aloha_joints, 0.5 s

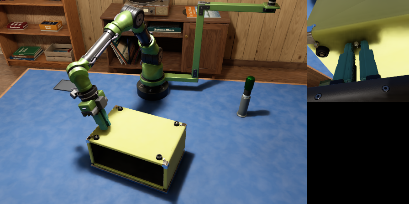R joints 13 31 -14 83 4 86 -135, 460 -113 164, 9 33 -94, -97 26 0, 12. Camera 1140 166 814, -78 -11 -61, -13 99 -1
[0.229, 0.546, -0.247, 1.450, 0.069, 1.495, -2.364, 0.13]

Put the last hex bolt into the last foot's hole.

[0.425, 0.615, -0.148, 1.415, 0.212, 1.673, -2.595, 0.13]
